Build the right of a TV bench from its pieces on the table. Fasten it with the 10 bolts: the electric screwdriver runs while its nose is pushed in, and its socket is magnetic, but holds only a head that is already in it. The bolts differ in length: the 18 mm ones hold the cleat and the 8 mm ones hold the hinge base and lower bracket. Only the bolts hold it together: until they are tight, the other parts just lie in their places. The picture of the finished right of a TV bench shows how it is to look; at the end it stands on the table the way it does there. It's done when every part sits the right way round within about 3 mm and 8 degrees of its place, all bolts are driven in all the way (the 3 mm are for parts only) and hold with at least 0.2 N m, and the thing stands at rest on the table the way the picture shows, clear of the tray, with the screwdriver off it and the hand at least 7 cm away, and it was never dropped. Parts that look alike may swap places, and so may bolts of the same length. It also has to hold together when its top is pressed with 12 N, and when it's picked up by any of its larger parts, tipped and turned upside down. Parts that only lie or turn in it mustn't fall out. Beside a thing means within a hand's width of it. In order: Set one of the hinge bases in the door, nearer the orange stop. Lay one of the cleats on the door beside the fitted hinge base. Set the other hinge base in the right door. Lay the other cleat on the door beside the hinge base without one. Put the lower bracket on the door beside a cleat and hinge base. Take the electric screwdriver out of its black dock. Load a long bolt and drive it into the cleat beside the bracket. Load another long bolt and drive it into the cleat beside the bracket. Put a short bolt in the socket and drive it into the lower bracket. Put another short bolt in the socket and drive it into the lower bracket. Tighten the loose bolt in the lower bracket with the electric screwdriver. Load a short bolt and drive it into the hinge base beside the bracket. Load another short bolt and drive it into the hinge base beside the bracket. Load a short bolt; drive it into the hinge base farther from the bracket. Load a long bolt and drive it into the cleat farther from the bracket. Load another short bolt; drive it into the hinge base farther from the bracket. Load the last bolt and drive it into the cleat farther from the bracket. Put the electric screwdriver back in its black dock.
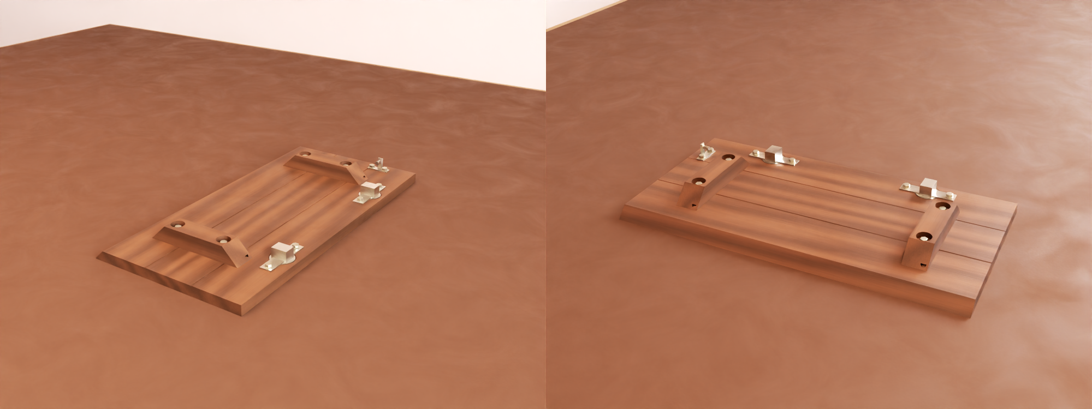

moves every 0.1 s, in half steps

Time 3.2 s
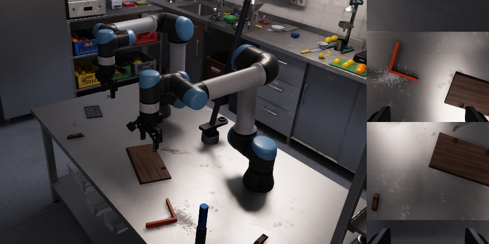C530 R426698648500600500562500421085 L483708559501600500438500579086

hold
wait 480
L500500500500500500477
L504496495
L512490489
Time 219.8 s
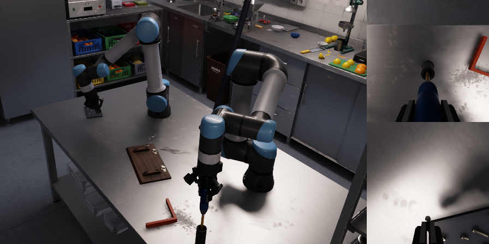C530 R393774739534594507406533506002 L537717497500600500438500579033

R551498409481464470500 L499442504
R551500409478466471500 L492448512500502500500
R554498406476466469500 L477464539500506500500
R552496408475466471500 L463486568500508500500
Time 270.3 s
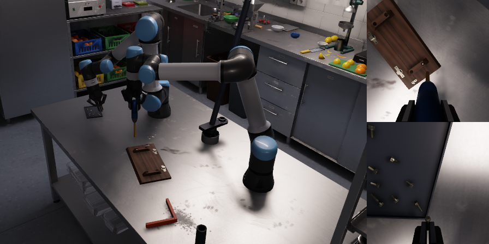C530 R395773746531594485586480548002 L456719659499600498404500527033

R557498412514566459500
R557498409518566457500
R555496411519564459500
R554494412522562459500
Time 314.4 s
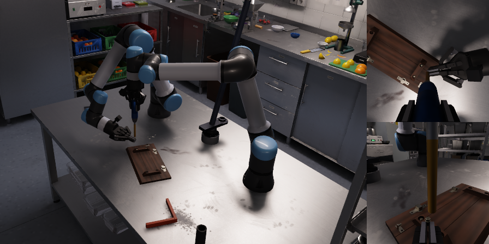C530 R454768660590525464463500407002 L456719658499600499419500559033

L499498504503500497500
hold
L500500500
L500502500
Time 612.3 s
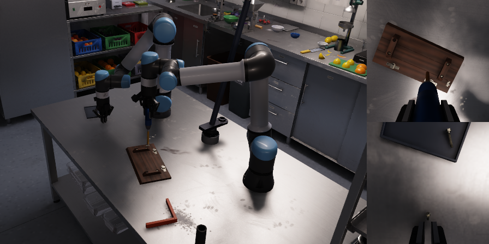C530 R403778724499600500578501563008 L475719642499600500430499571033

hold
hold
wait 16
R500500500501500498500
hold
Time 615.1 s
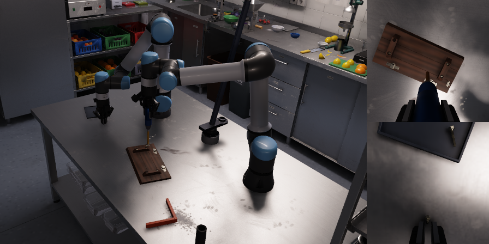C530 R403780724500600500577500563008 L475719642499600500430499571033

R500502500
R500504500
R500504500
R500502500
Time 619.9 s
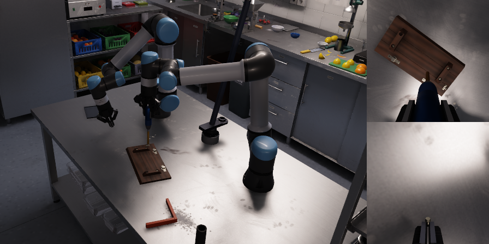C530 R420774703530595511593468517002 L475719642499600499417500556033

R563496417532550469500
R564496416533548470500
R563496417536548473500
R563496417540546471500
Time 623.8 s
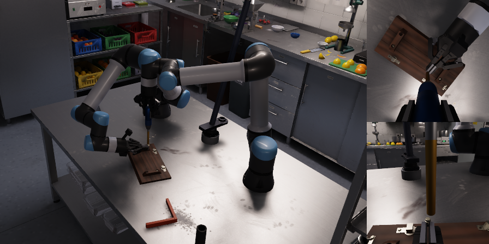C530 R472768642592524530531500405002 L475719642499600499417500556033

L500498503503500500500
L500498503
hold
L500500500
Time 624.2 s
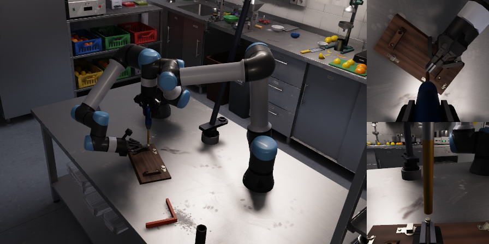C530 R472768642592524530531500405002 L475719643499600501417499556033

L500502500
L500504500
L500504500
L500504500
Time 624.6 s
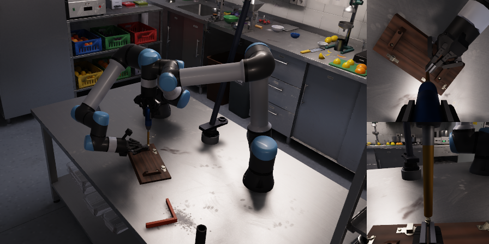C530 R472768642592524530531500405002 L475720643499600501417499556033

L500504500
L500506500
L500504500
L500502500
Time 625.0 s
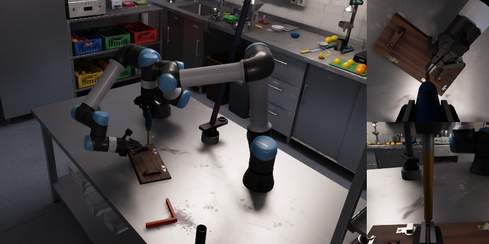C530 R472768642592524530531500405002 L475722643499600501417499556033

L500502500
hold
L500500500
L500500500500494500500
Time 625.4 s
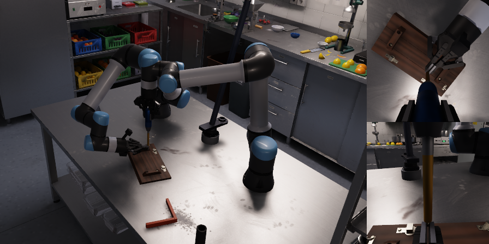C530 R472768642592524530531500405002 L475722643499600501417499556033

L500500500500488500500
L500498500500484500500
L500498500500484500500
L500500500500490500500
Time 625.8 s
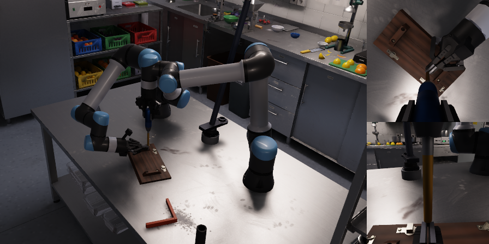C530 R472768642592524530531500405001 L475722643499600501411499546033

L500500500500496500500
hold
hold
hold
L500500500
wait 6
L500498500
L502496501
hold
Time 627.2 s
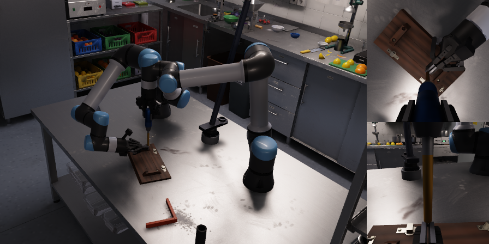C530 R472768642592524530531500405001 L475722643499600500411499545033

L500496500
L500494500
L500494500
L500494500
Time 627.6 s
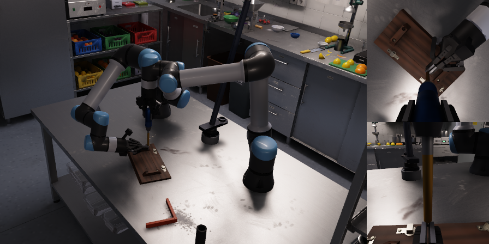C530 R472768642592524530531500405001 L475722643499600500411499545033

hold
hold
hold
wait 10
L500500500
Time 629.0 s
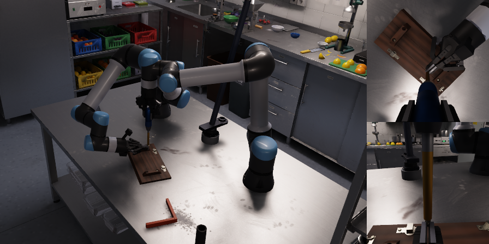C530 R472768642592524530531500405001 L475722643499600501411499545033

hold
L500500500
L502500501500502500500
L500500500500514500500
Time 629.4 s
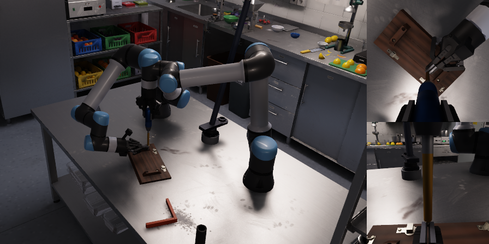C530 R472768642592524530531500405001 L475722643499600500412499547033

L500500500500526500500
L500498500501530498500
L500498500500530500500
L500498500500518500500
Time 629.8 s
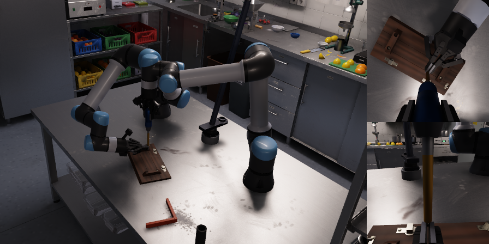C530 R472768642592524530531500405002 L475722643499600501422499563033

hold
L500500500
hold
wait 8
R500500500500500500514
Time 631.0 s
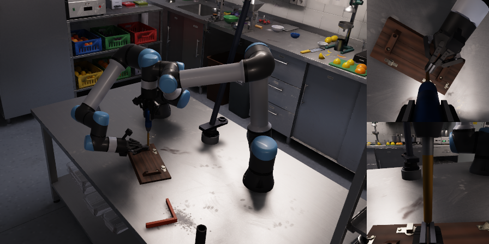C530 R472768642592524530531500405003 L475722643499600501424499565033

R500500500500500500504
L500498500
hold
hold
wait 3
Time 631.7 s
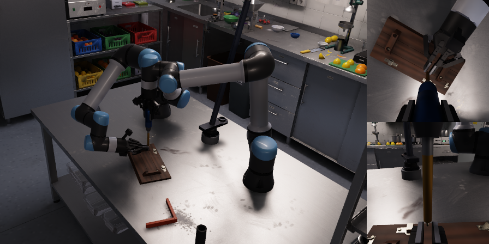C530 R472768642592524530531500405010 L475722643499600501424499565033

hold
hold
hold
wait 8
R490498497 L505500494
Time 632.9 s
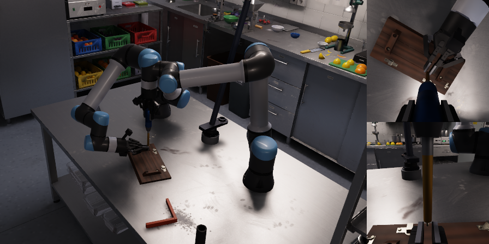C530 R472768642592524530531500405010 L475722643499600501424499565033

R480494493500500503500 L511502484
R481498494497500510500 L523506470
R488506495492500522500 L534512458
R497512497490500531500 L537514450
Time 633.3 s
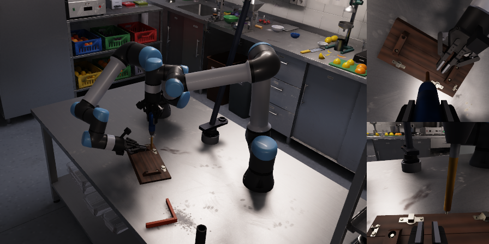C530 R469769641589535529531500405010 L481725635499600501424498565033

R504516501490500533500 L539514449
R510518503489500535500 L539514449498500499500
R510518503489500535500 L540514447
R510518503489500535500 L542516444
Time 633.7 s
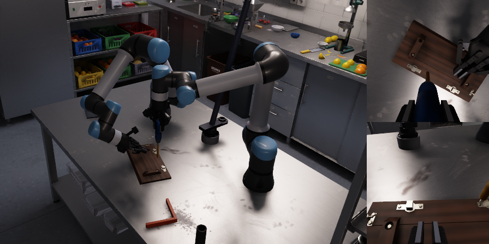C530 R471773642577558526531500405010 L490728624499600501424498565033

R509518502490500533500 L542516441
R507518501492500522500 L538520446498500499500
R503516500497500510500 L532526456
R502512501499500504500 L521528476
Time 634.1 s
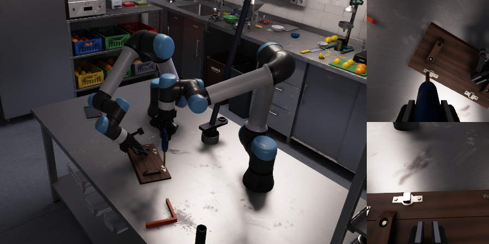C530 R472776642569569523531500405010 L498734614499600501424499565033

R500504500 L507520492
L500512500
hold
L500498500
hold
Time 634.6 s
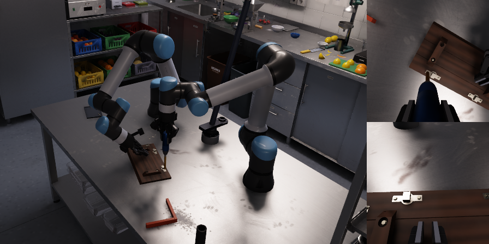C530 R472777642568569523531500405010 L498736613499600501424499565033

hold
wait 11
L499498502498500499500
hold
hold
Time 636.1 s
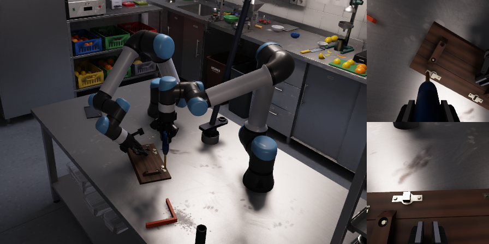C530 R472777642568569523531500405010 L498736613500600500424500565033

hold
L500500500
hold
L500502500
hold
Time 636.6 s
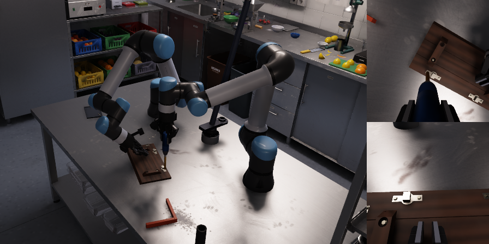C530 R472777642568569523531500405010 L498737613500600500424500565033

L500502500
hold
L500502500
hold
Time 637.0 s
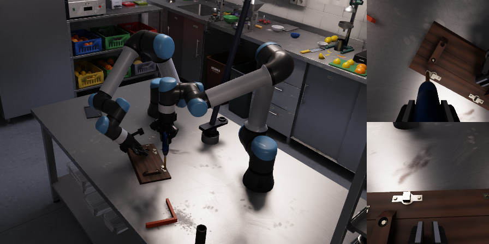C530 R472777642568569523531500405010 L498737613500600500424500565033

L500502500
hold
hold
L500500500
L500502500
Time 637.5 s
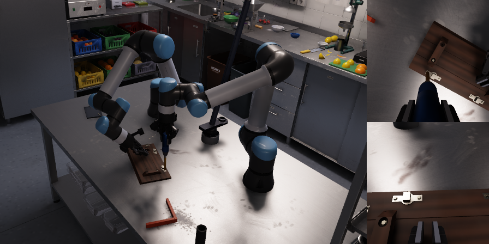C530 R472777642568569523531500405010 L498738613500600500424500565033

L500502500
L500502500
hold
L500498500
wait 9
L500500500
R500504500 L500504500
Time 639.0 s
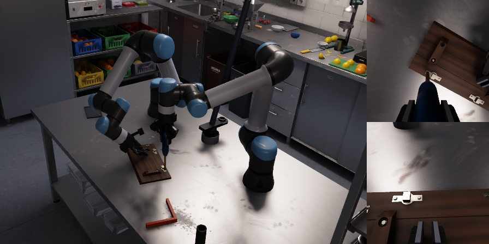C530 R472777642568569523531500405010 L498738613500600500424500565033

R500508500 L500508500
R500508500 L500510500
R500508500
R500508500
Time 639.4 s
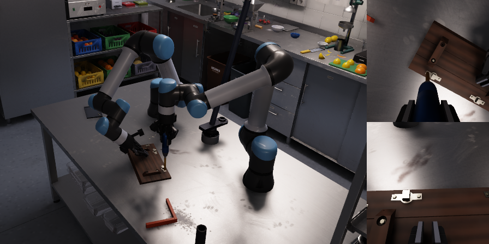C530 R472778642568569523531500405010 L498739613500600500424500565033

L500508500
hold
hold
hold
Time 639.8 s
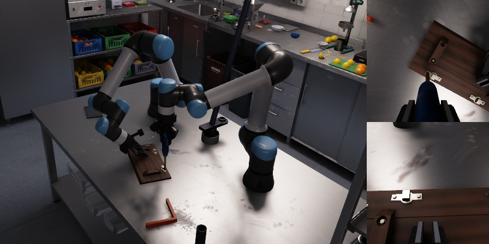C530 R472778642569569523531500405010 L498739613500600500424500565033

R500506500 L500508500
hold
L500508500
hold
